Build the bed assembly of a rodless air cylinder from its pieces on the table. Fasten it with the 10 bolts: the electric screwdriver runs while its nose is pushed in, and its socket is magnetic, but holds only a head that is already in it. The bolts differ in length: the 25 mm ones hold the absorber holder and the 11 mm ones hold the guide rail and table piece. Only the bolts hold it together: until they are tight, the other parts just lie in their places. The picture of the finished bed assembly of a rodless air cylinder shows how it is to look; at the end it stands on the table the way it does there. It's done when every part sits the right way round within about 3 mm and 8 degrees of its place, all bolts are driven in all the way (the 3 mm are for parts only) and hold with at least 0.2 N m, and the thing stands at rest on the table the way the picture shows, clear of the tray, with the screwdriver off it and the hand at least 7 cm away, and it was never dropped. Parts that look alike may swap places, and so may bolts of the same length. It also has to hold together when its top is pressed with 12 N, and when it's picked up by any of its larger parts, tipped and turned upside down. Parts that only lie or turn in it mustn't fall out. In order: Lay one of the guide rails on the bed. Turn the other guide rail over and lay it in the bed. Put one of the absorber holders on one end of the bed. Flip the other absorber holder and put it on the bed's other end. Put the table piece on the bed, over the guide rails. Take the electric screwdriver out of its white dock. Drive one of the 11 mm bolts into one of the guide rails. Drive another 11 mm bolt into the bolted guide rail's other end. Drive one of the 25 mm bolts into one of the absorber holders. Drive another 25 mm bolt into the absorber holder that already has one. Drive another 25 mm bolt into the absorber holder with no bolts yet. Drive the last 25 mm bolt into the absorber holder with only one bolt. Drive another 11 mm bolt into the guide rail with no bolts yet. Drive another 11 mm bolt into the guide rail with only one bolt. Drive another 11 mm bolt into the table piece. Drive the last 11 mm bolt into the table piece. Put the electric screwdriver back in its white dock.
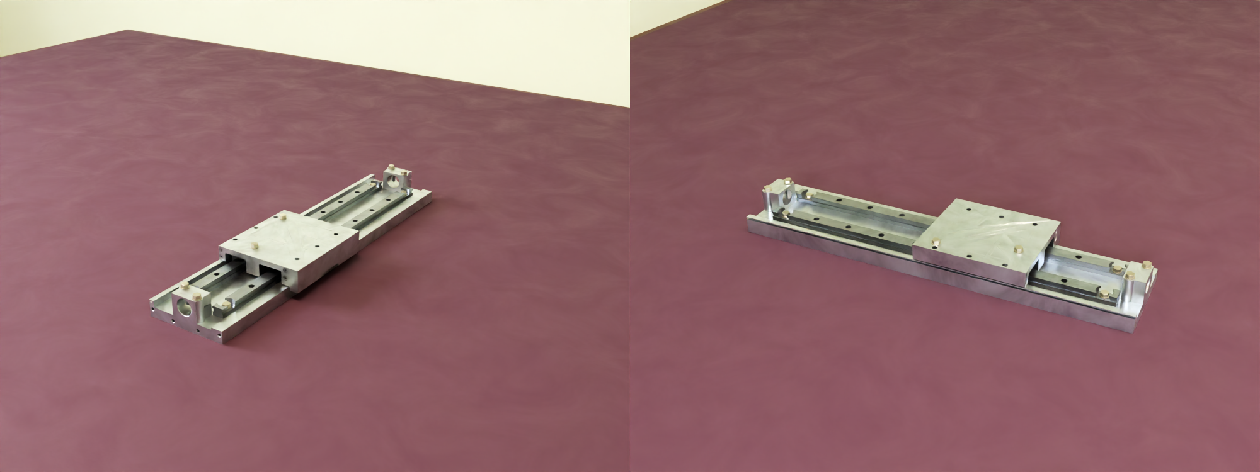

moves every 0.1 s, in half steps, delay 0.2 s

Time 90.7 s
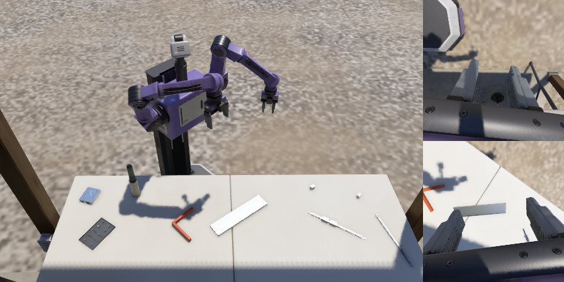C544 R506767559511599500568492573094e424734556 L574831658501600500599499489044e504728662

R510500516506496503500 L499500516 B500500588
L497500508500498500500 B500500585
R494498503 L496498501 B500500583
R492498497 L500498494 B500500578
R493500490500502500500 L507498484501504501500 B500500573
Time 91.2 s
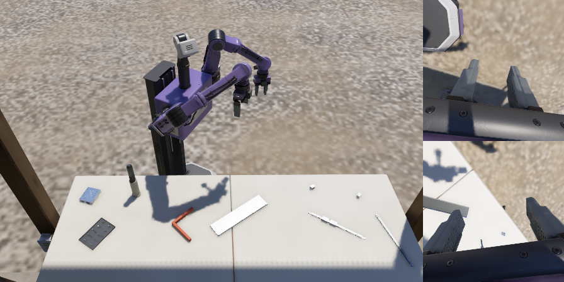C544 R531770587504600505537494593094e466746545 L565831699501600500597499523044e497728679

R491502483 L511500477501506501500 B500500565
R487502482497504500500 L514500472500508500500 B500500558
R483502477496504501500 L517500469500508500500e504498501 B500500549
R482500476496504501500e475488489 L521498465500508500500 B500500540
R483500472496504501500 L524498462500510500500e504496510 B500500530
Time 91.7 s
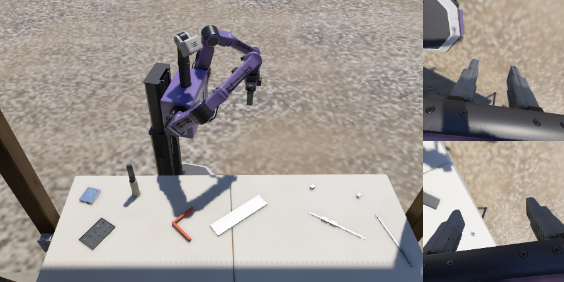C544 R542770606502600505516495599094e487746550 L552831723500600501591499542044e490729689

R477508477493502501500e455472497 L528500458500512500500 B500500520
R479502465496506499500e491516472 L531500455500512500500e503500508
R477502463496508501500e475500477 L531500455500512500500 B503500502
R483498463499508501500e470496482 L528498458499510499500 B508500499
R490502470499506501500 L523500466500508500500 B516500499
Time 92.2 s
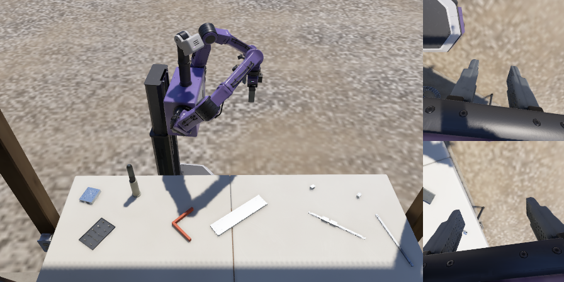C544 R541771609502600501511499599094e489746549 L551831724500600501591499542044e489729693

R496502484499504501500e491504489 L516502479e501500504 B523500499
B530500500
L506502497 B536500500
B543500500
B549500500
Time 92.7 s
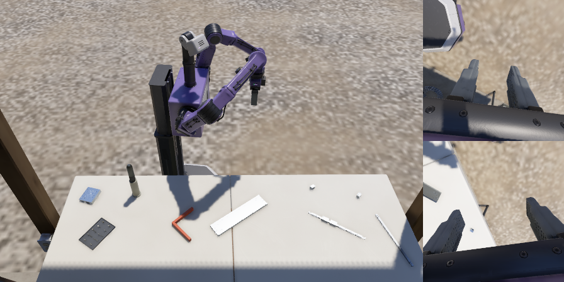C544 R549771603502600500515500599094e498745545 L565831717500600501592499538044e502729692

B554500500
B559500500
B564500500
B568500500
B571500500
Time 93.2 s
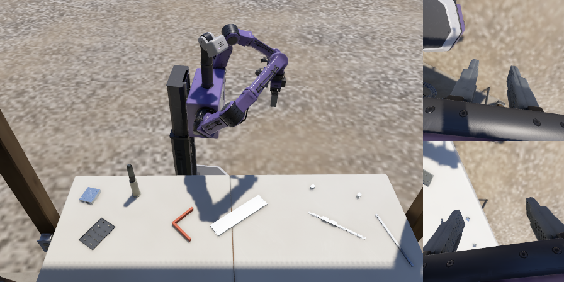C544 R576771599501600500515500599094e526745542 L591831713501600501592499538044e529729689

B574500500
B577500500
B578500500
B579500500
B579500500
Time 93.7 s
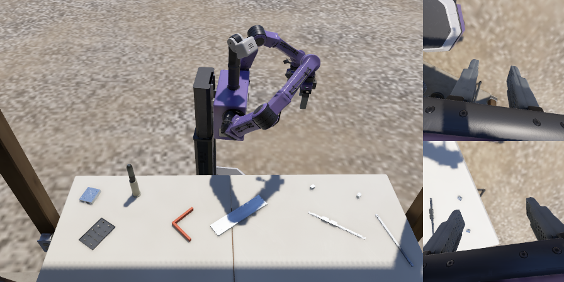C544 R612771594501600500515500599094e563745537 L627831708500600501592499538044e566729684

B579500501
B578500501
B577500500
B575500500
B572500500
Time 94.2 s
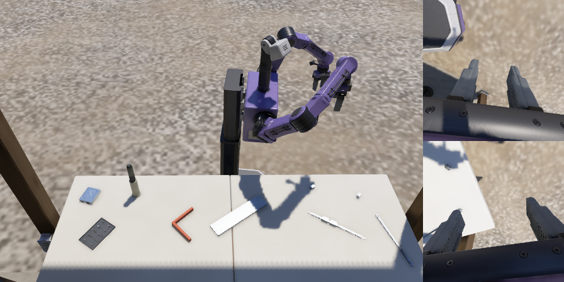C544 R652771589501600500515500599094e602745532 L667831703500600501592499538044e605729678

B568500500
B563500500
B559500500
B554500500
B549500500
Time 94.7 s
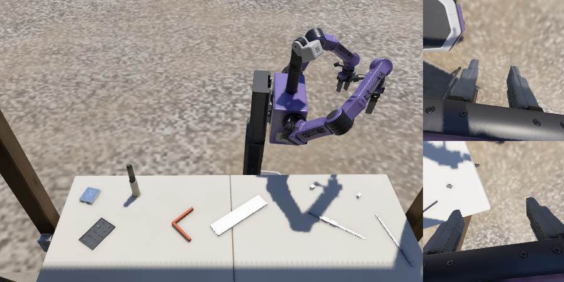C544 R686771585501600500515500599094e635745527 L701831699500600501592500538044e638729674

B542500500
B536500500
B530500500
B523500500
B516500500
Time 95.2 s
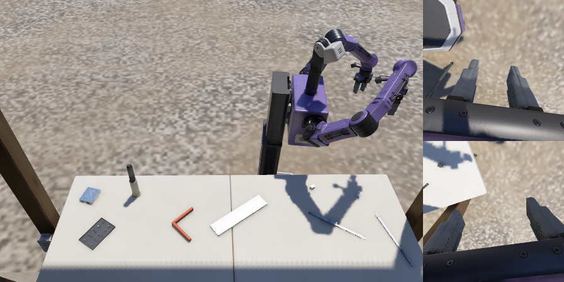C544 R708771582501600500515500599094e656745525 L723831696500600501592500538044e659729671

B509500500
B503500499
R494498497e490494501 L500498497499502499500 B500500493
R493498490500502500500 L506498489499504499500 B499500485
R489498480500506500500 L513498476500506500500 B500500476
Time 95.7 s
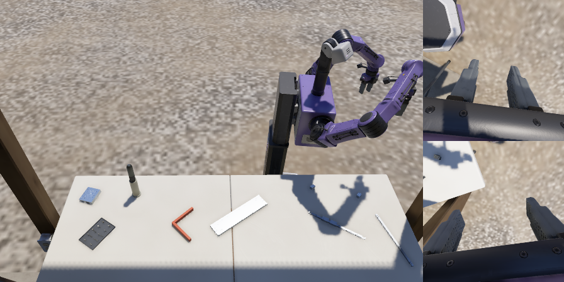C544 R714771581501600500515500599094e659745524 L729831695500600501592500538044e663729671

R487502470500508500500 L520500466500508500500 B500500468
R483500466500510500500 L520500460500510500500 B500500460
R480500466500510500500e482512473 L518500459500510500500 B500500452
R479498470500510500500 L514500460500510500500 B500500446
R479500473500510500500 L514498460501510499500 B500500439
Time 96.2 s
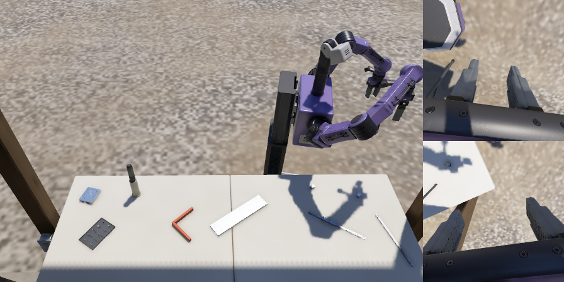C544 R706771567501600500529500596094e643745517 L738831678500600500597499524044e669729664

R480500475500508500500 L513500462500508500500 B500500433
R480500477500508500500 L508500463500508500500 B500500427
R477500480500508500500 L506500466500508500500 B500500423
R479500484 L503500469 B500500419
R480500489500506500500 L501498473500506500500 B500500416
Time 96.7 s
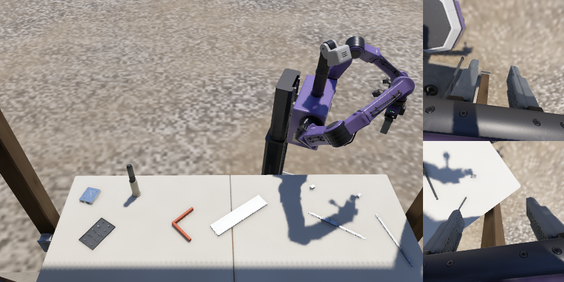C544 R685771545501600500555500583094e611747512 L747831642501600500600500495044e678730649

R484500490500506500500 L500498477e499504487 B500500413
R486498492 L499498479499506499500 B500500410
R487498493500504500500 L497500483 B500500409
R489498497 L496500487 B500500409
B500500410
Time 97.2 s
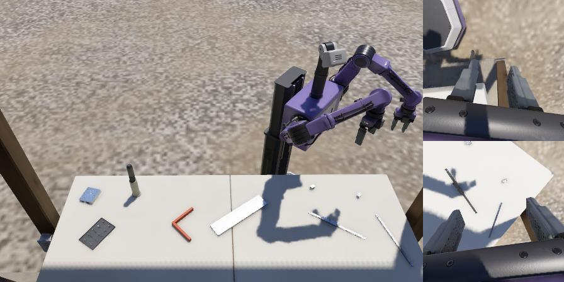C544 R654771527501600499580499560094e574748519 L745831598501600500592499462044e681731628

B500500410
R501500501 L501500501 B500500412
R504500501 L503500506 B500500415
R507500501500498500500 L506500508500498500500 B500500419
R513500501 L509500514 B500500423
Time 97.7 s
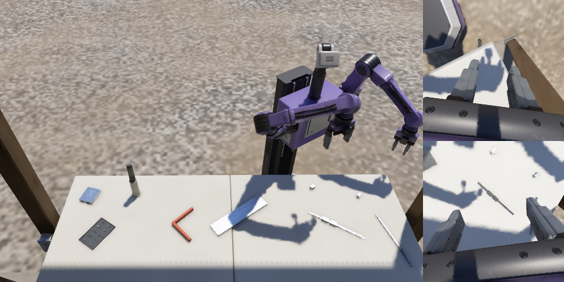C544 R621771521501600499595499532094e543748538 L729831559501600499576499435044e678731608

R517500500500496500500 L511500517500496500500 B500500428
R520500497500494500500 L514500520500494500500 B500500434
R523500497500494500500 L518500521500494500500 B500500440
R524500496500492500500 L523500523500492500500 B500500447
R527500496499492501500 L524500524500492500500 B500500454
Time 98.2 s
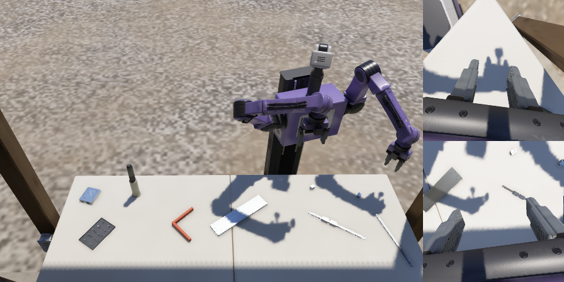C544 R597771524501600499600499509094e526748558 L711831536501600499559499419044e673730596

R531500494500492500500 L527500527500492500500 B500500461
R533498493500492500500 L530500527500492500500 B500500469
R534498491500492500500 L531500528500492500500 B500500477
R535500490500490500500 L534500528500490500500 B500500486
R535500490500490500500 L535500530500490500500
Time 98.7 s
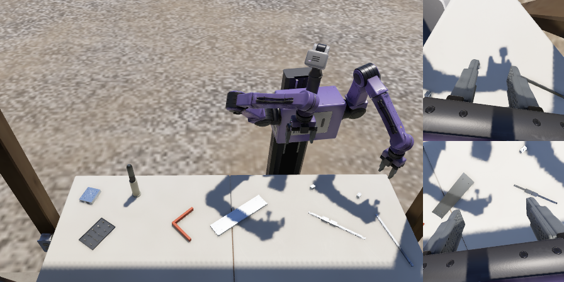C544 R587771526500600499600500500094e522746568 L703831528501600499551499414044e670729591

R537500491500490500500 L534500528500490500500e503498508
R530500493500492500500 L528500525501492501500
R523500494500494500500 L520500520500494500500
R513500496 L513498513
hold
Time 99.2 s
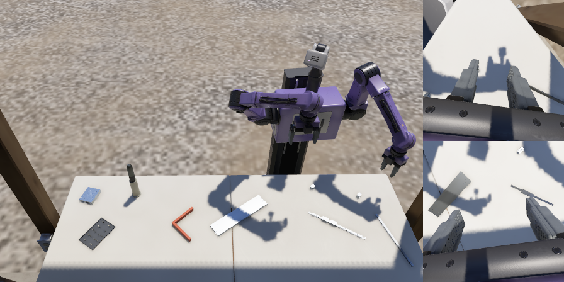C544 R593771525500600499600500505094e526745566 L708831532501600499555499417044e671729592

R503500500
L500500500
hold
hold
hold
hold
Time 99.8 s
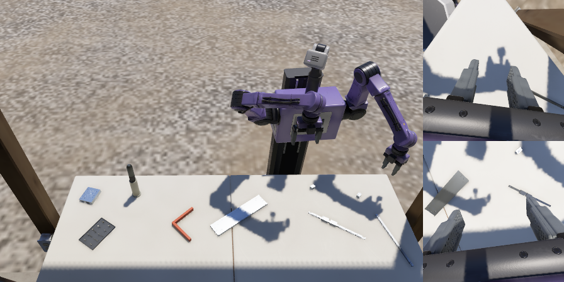C544 R594771524500600499600500506094e527745565 L709831533501600499556499417044e671729593

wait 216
R500504497
R501510490496498501500
R501520482494496503500
R503530475492494503500e500502497
R503540466489492503500
R504548462486490503500e497504497
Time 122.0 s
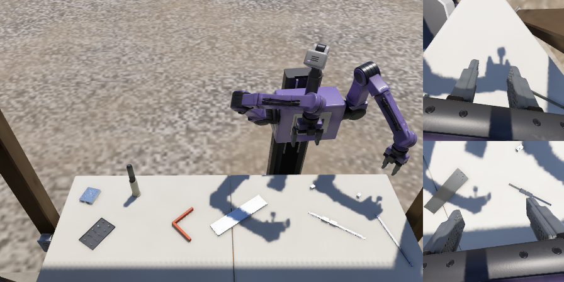C544 R594773522499600497600501508094e527745564 L709831533501600499556499417044e671729593

R506556455484486501500e497506494
R508566452483484503500
R513576448482482501500e497510492
R517584446480480500500e496512490
R521590448479478496500e494510492
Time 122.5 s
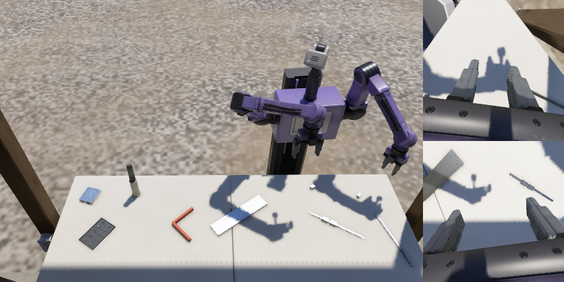C544 R595785513498599486599504517094e527747563 L709831533501600499556499417044e671729593

R527598453479474493500e493512490
R532606459480472489500e491514489
R538612467482470484500e493516487
R545614477483470480500e491518486
R551614489484470476500e491518486
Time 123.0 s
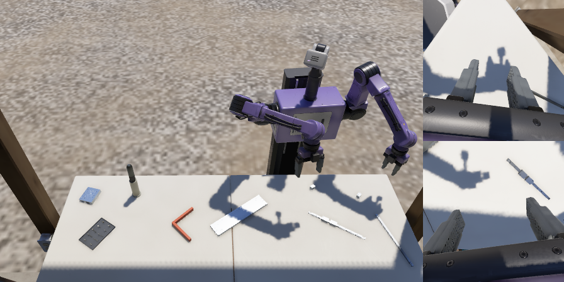C544 R601805504506596473594503533094e526749561 L709831533501600499556499417044e671729593

R555612498484470470500e491520486
R562600506482472465500e491518489
R568580508479476459500e491516492
R576550506476480451500e492514494
R588512503473482442500e493510496
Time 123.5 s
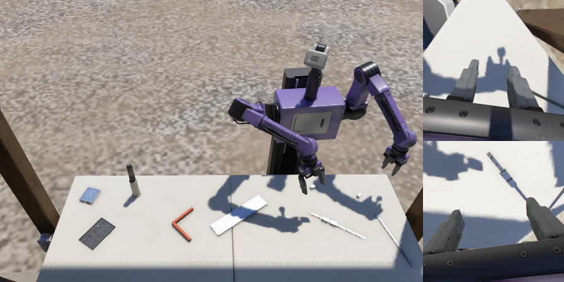C544 R612827502530589465586491551094e525752558 L709831533501600499556499417044e671728593

R598472504470480434500e494506500
R603436515473476431500e496500504
R602414534479468431500e496496507
R593408556489460438500
R581414578497452449500e499492507
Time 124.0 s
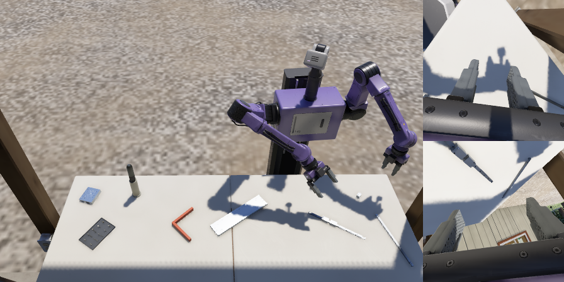C544 R631822503568561458569469566094e525753558 L709831533501600499556499417044e671729593

R562430596506446463500e500492508
R543452610513442479500e503488511
R521480620518440496500e501490510
R499506620521442513500e501492507
R475528613521446530500e503490506
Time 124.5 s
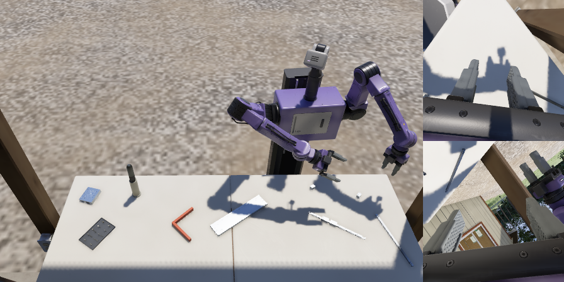C544 R644810521590541488532453582094e525751560 L709831533501600499556499417044e671729593

R455546599520452542500e504490507
R437558581517460554500e504490507
R421568560511468562500e504492507
R408568538506478568500e504492507
R400568516499486569500e504490507
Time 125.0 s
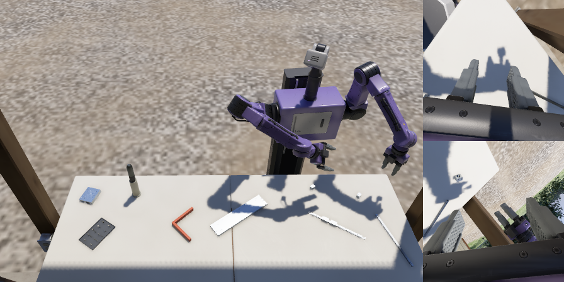C544 R635818541575563522519448583094e525749561 L709831533501600499556499417044e671729593

R397560496493494569500e504490507
R398552480486502568500e506490506
R401542469483506565500e506492506
R407532461479510558500e506492506
R415522455477512554500e506492506
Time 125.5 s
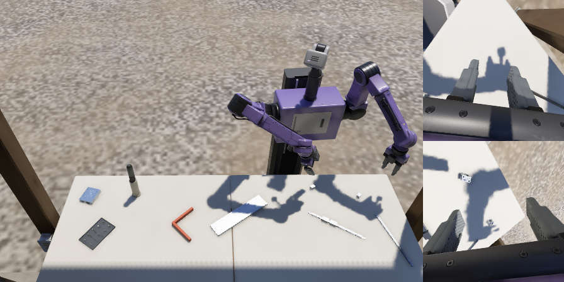C544 R615830542538590522536464586094e525748562 L709831533501600499556499417044e671728593

R425514453476514547500e506492506
R435508455477514540500e507494504
R448502459477512531500e504494504
R458498466480510525500e503494503
R469498475484506518500
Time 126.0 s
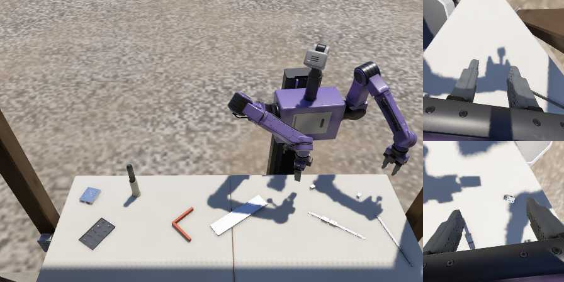C544 R600833533509599507551489585094e526747563 L709831533501600499556499417044e671729593

R480498483490504513500
hold
R496498496497502503500
hold
hold
